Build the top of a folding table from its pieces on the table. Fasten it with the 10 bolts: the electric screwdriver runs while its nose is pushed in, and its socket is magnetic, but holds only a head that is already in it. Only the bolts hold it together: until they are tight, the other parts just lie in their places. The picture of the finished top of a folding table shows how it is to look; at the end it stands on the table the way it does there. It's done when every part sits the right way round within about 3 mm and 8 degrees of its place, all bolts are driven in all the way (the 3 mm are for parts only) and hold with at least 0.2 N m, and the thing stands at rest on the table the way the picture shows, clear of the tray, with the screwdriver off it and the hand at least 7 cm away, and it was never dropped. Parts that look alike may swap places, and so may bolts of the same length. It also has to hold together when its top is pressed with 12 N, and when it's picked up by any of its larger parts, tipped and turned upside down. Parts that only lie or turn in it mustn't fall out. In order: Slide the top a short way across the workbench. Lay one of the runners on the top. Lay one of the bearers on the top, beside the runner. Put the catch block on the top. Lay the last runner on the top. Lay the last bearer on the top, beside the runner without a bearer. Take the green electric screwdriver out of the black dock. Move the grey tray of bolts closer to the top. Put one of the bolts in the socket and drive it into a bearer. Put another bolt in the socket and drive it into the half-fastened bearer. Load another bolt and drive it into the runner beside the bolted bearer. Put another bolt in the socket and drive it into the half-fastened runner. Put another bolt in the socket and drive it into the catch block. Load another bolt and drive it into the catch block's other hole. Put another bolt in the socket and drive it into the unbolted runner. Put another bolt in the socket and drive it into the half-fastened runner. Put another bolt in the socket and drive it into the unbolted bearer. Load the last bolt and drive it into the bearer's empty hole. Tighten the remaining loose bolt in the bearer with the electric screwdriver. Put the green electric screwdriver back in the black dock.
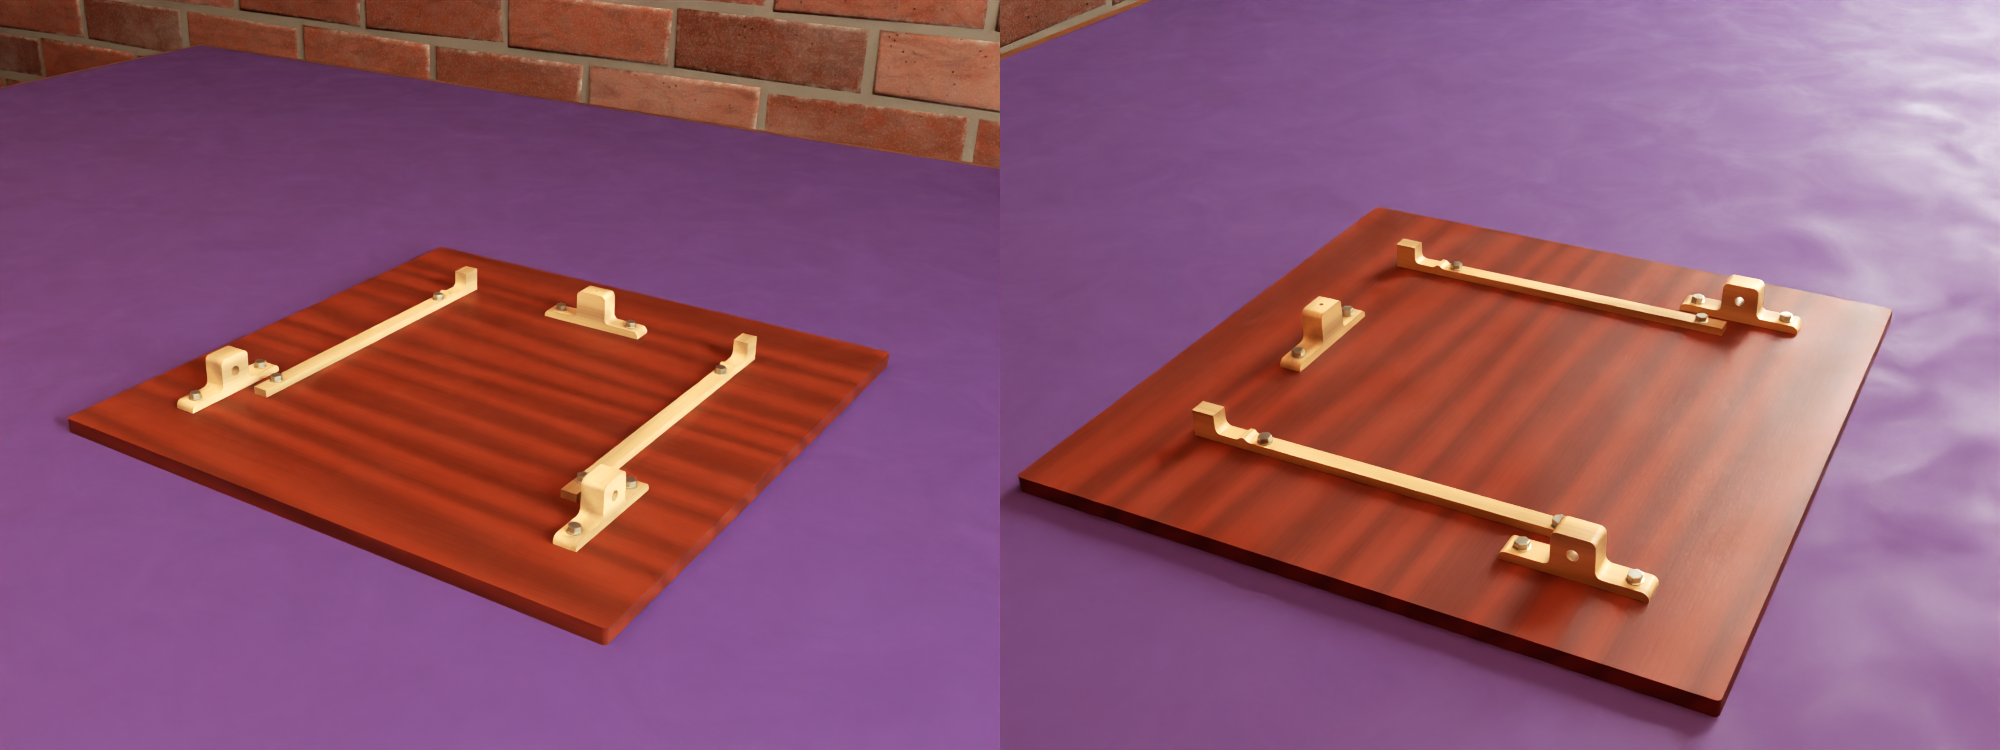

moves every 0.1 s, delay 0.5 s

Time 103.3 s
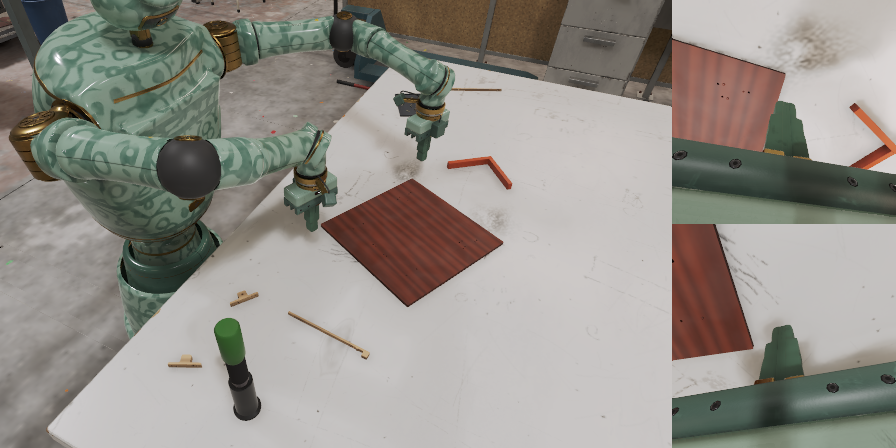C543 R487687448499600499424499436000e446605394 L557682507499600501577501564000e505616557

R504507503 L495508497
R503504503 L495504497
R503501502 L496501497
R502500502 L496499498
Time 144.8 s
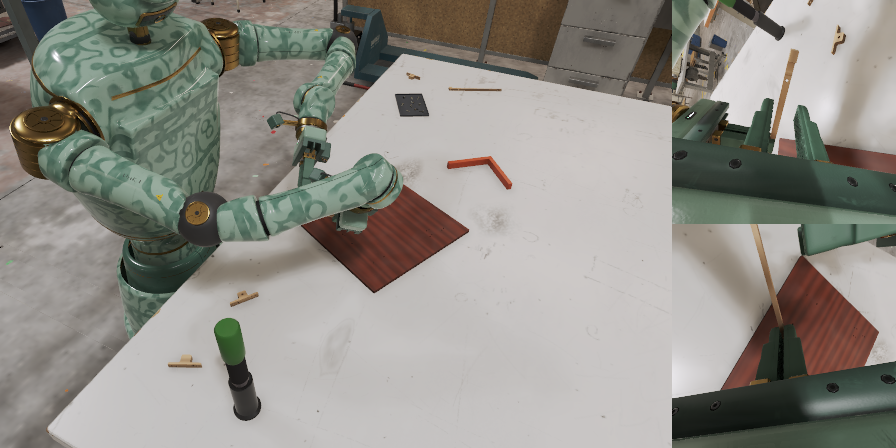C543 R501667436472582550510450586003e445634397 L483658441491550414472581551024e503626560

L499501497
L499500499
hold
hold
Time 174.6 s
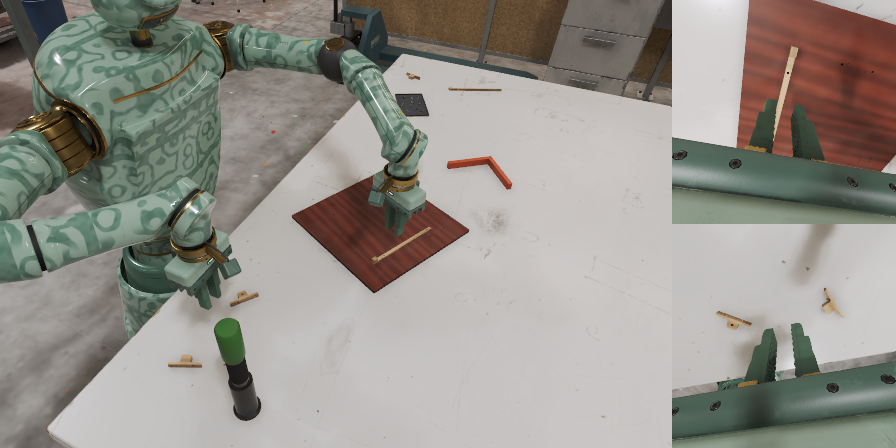C543 R443672385500600500456500410018e381607349 L532681440500600500438500579018e501612504

R489500499
hold
hold
hold
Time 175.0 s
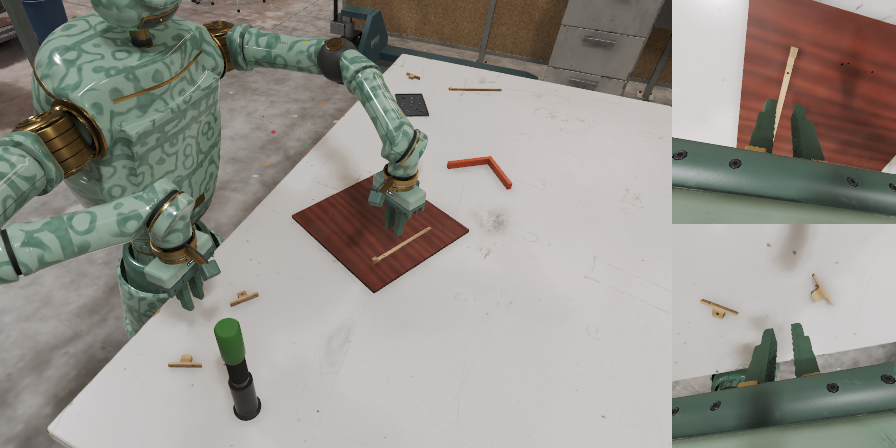C543 R435672384500600500456500410018e372609349 L532681440500600500438500579018e501612504

hold
hold
hold
B501498500
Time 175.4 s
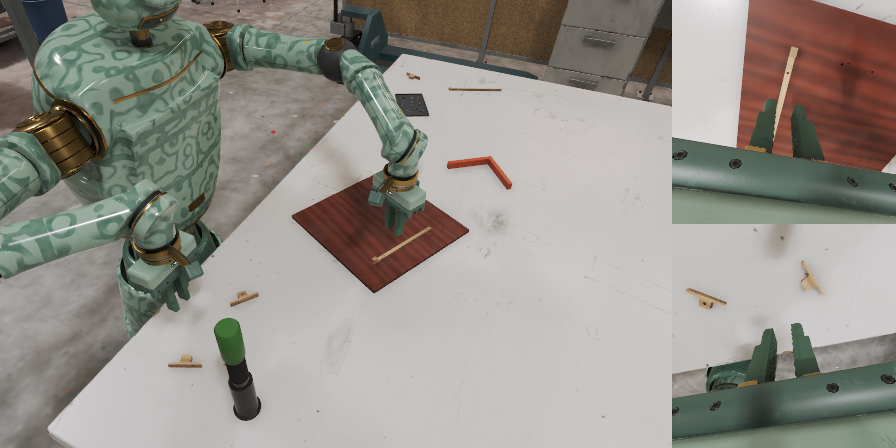C543 R430672383500600500456500410018e366610349 L532681440500600500438500579018e501612504

B504489500
B508475500
B513462500
B516453500
B516451500
B515455500
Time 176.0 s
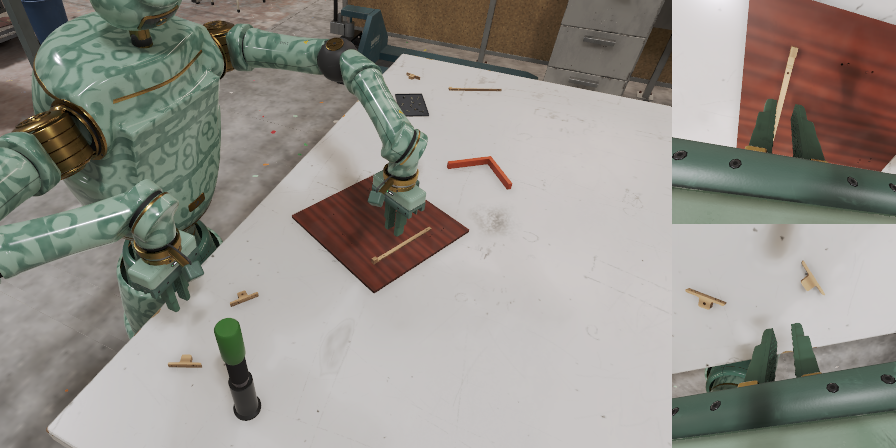C543 R430672383500600500456500410018e366610349 L532681440500600500438500579018e501612504

B512464500
B507479500
hold
hold
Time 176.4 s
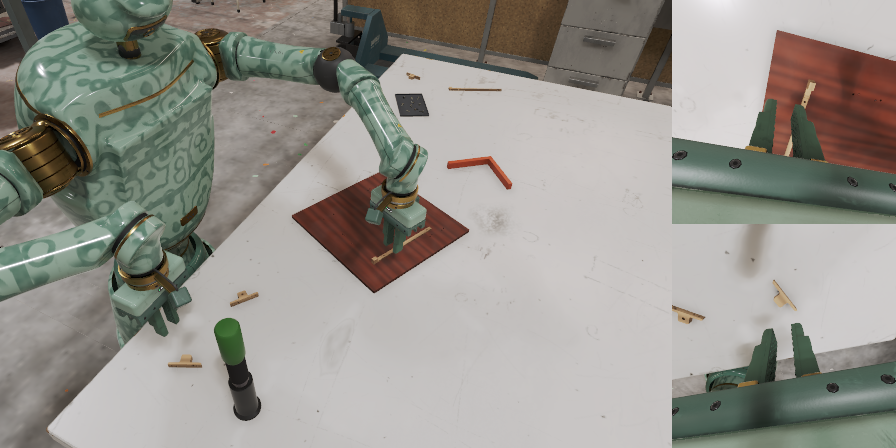C543 R428672368500600500456500410018e364610334 L529681424500600500438500579018e499612489

hold
hold
hold
hold
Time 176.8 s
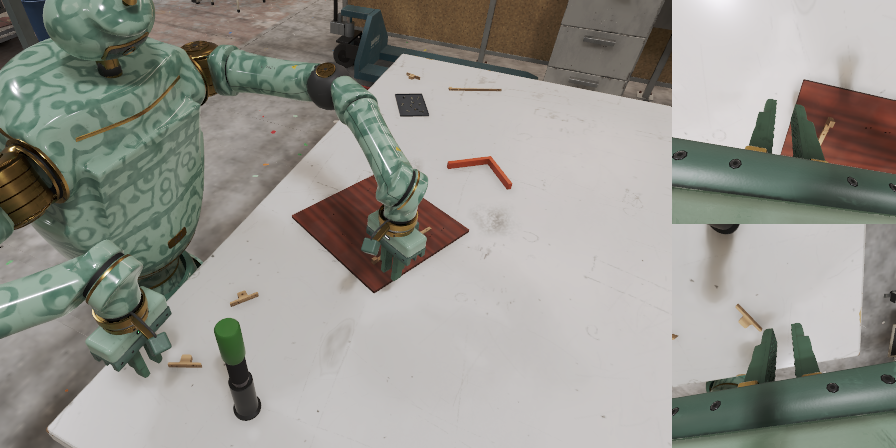C543 R425672351500600501456501410018e362610318 L527681408500600501438499579018e497612473

hold
hold
hold
hold
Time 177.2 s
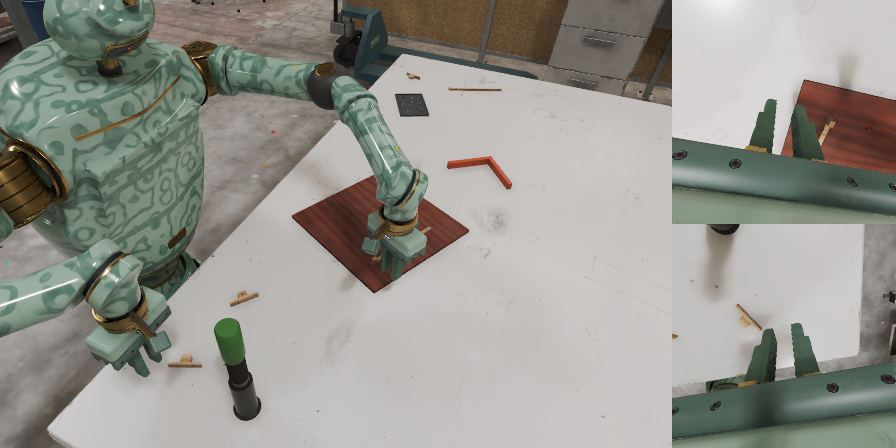C543 R425672352500600500456500410018e362610318 L527681409500600501438500579018e497612473

hold
hold
hold
R501500503500499500500 L498499503500501500500
R502501506500497500500 L497499507500503500500
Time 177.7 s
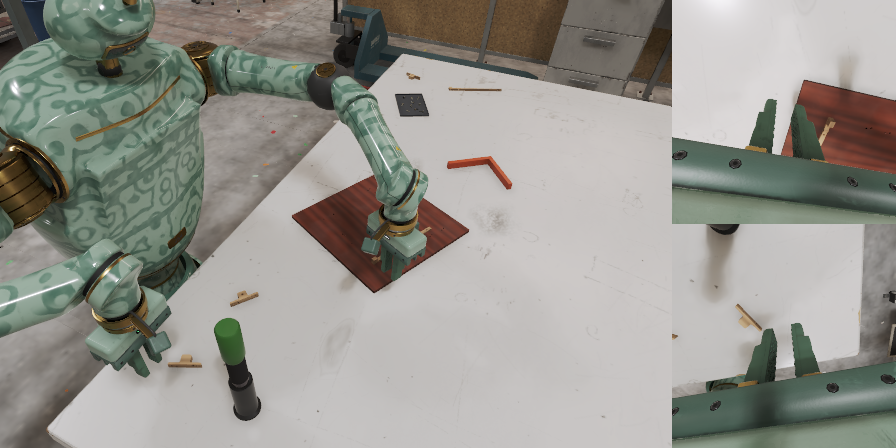C543 R425672352500600500456500410018e362610318 L527681409500600500438500579018e497612473

R505503513500493500500 L494498514500507500500
R508505520500490500500 L490497522500511500500
R511507529500485500500 L487495531500515500500
R514509537500481500500 L484494539500519500500
R516510543500478500500 L481493545500522500500
R517510545500477499500 L481493548500523501500
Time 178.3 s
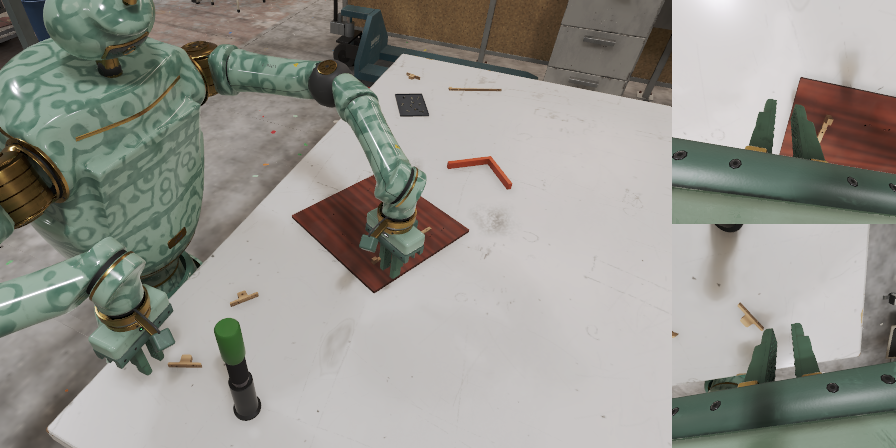C543 R426672354500600500459500409018e363610318 L527681411500600501441500581018e498611475

R518511546501476499500 L480493549501524501500
R519513546501476500500 L479493548501524501500
R519513545500476500500 L478493548501524501500
R517512543500477499500 L479494548501523501500
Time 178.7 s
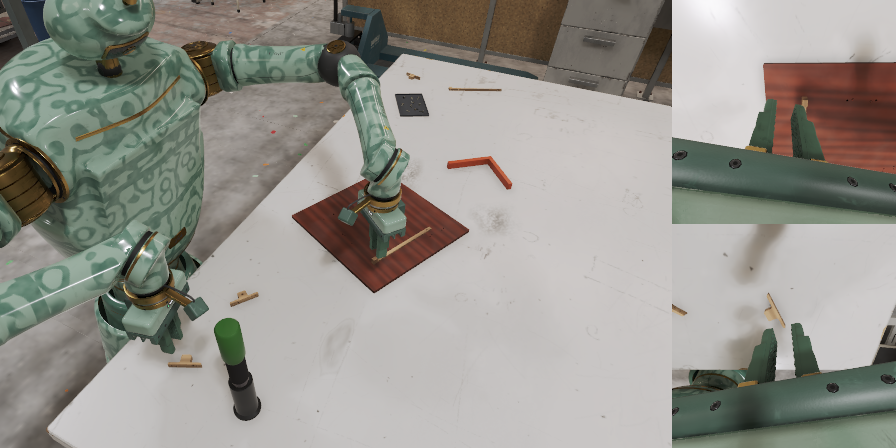C543 R432676367499600500482499402018e378608318 L521679425501600500462500592018e502608490

R514514538501480499500 L480494548501523500500
R512517531501484499500 L480494547501523500500
R509517521501489499500 L482494542501521501500
R505516513500493499500 L484495535501517501500
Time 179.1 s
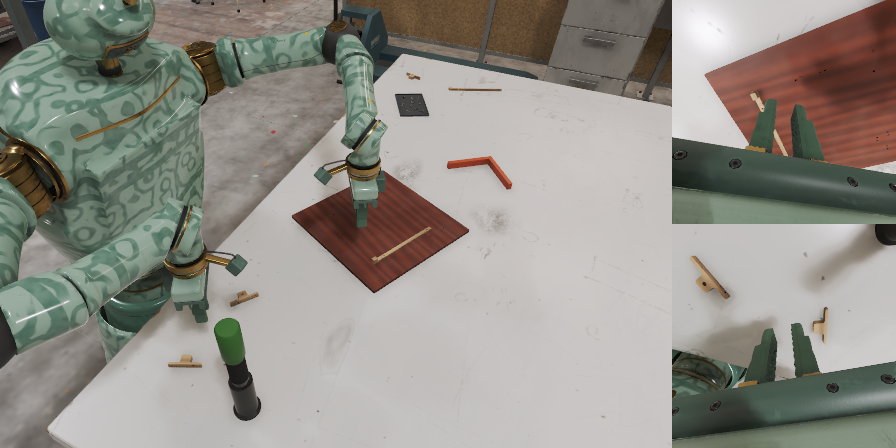C543 R440681386499600499517500401018e402609324 L512676445501600500496500600018e502606513

R503513506 L488497525501512501500
R501509503500499500500 L493498516501508500500
R500505500 L497499508
L498499503
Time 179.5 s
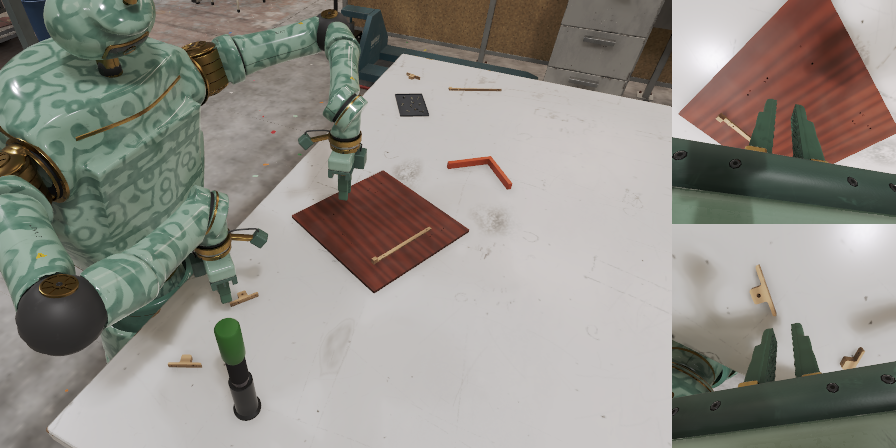C543 R445688401500600500543500410018e420614334 L504673465501600499529500596018e497607534

hold
L500499501500501500500
hold
hold
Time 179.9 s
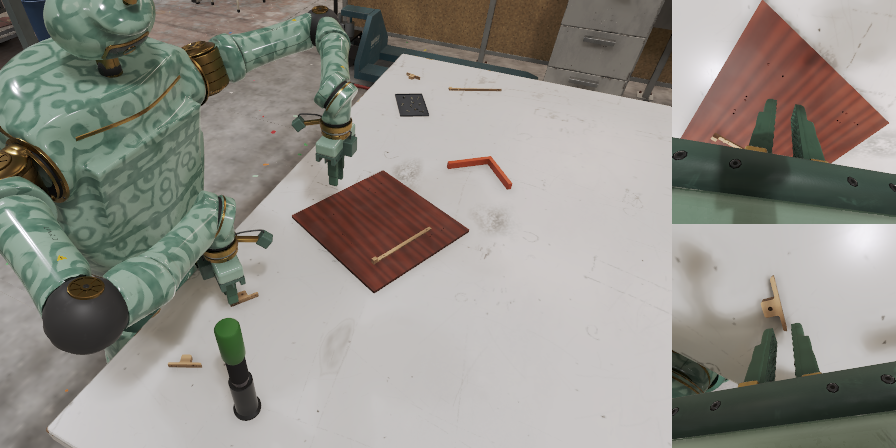C543 R447693404500600499547500412018e424619338 L500672474501600500544500590018e491609545

L499500500
hold
hold
hold
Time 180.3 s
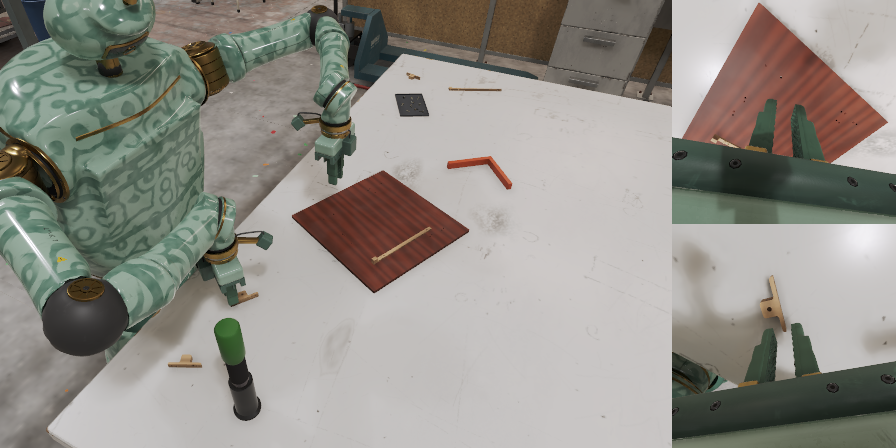C543 R447693404500600500547500412018e424620338 L500672475501600500545500589018e490609546

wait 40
R500501501
R500503501
R499506500
R499510500
R499512500
R499510501
R500507501
R500505500
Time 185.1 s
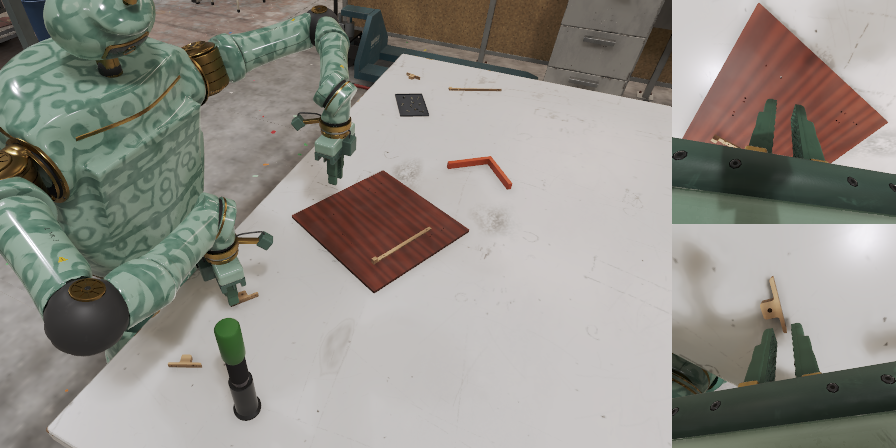C543 R447694404500600500547500412018e424620338 L500672475501600500545500589018e490609546

hold
R499501500
hold
hold
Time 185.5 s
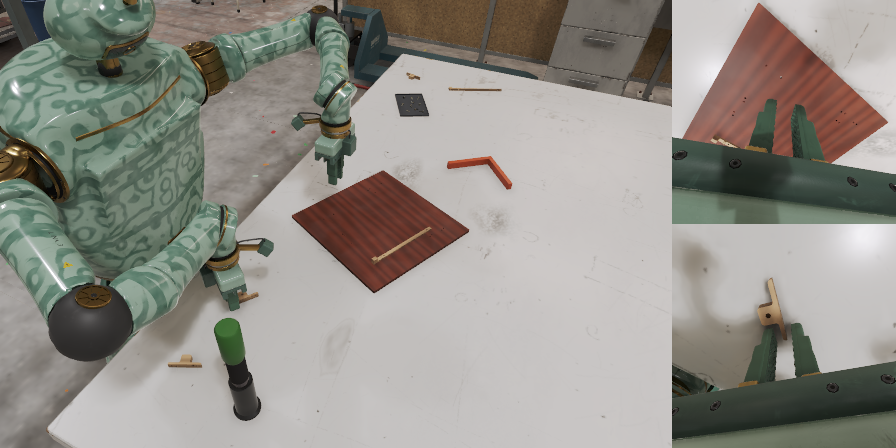C543 R447698404500600500547500412018e424623338 L500672475501600500545500589018e490609546

R499501500500500500482
hold
hold
R500501500
hold
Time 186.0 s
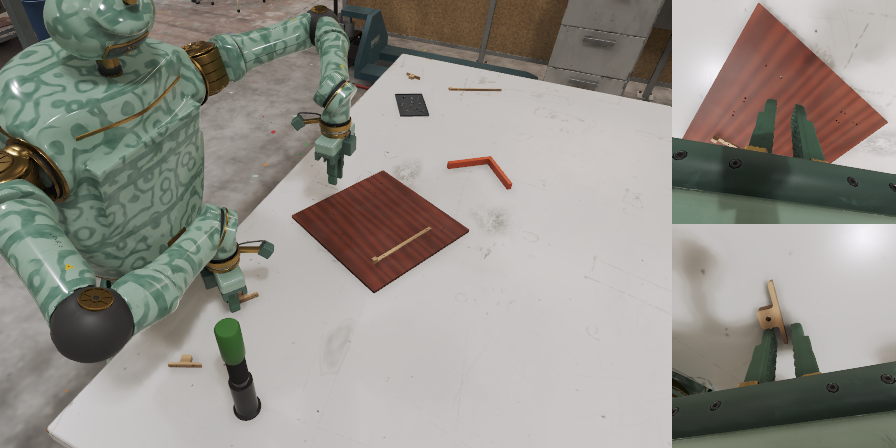C543 R447700404500600500547500412018e424624338 L500672475501600500545500589018e490609546

hold
hold
hold
hold
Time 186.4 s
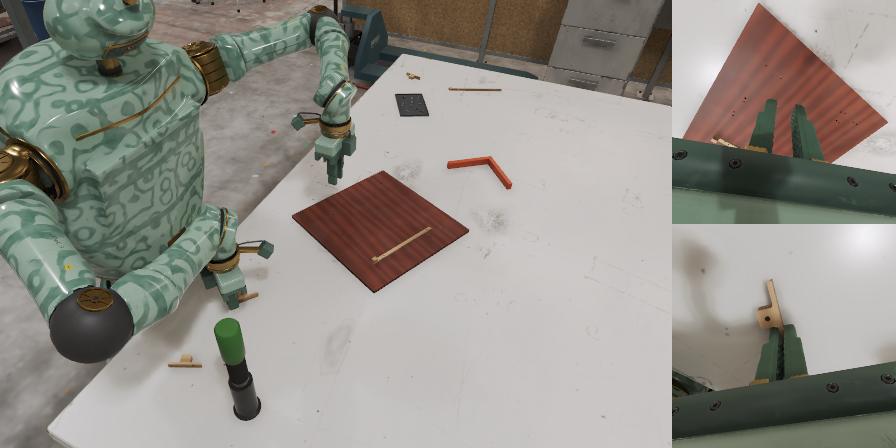C543 R447700404500600500547500412004e424625338 L500672475501600500545500589018e490609546

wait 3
L500499500500500501509
R500500500 L500497498498500501500
R500497500 L500494495496500502500
R500492500 L499490492493500503500
R500486501 L499485487490500505500
R503480503502502499500 L499479483486500507500
R507475507504505498500 L499474479483500508500
R512472512507509498500 L499472478482500509500
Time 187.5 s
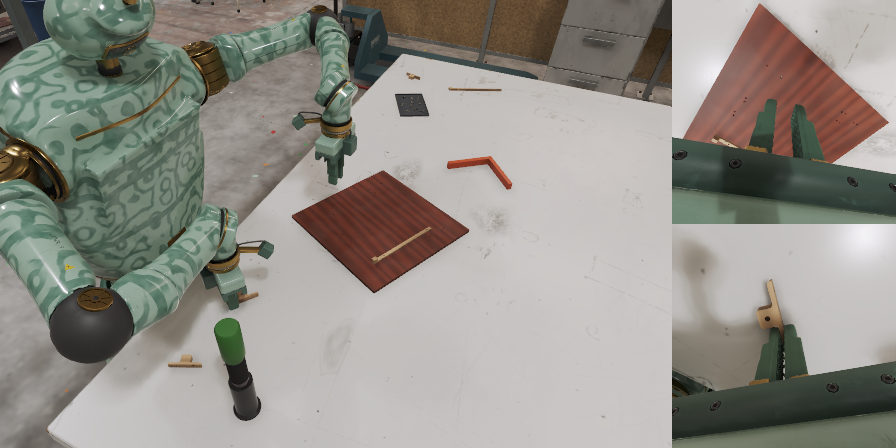C543 R447700404500600500547500412004e424625338 L500672474500600499545501589018e490609546

R519470517510513497500 L499471477481500509500
R526471523514517496500 L499470477481500509500
R531472527517520496500 L498470477481500510500
R533473529519521496500 L498474478482500509500
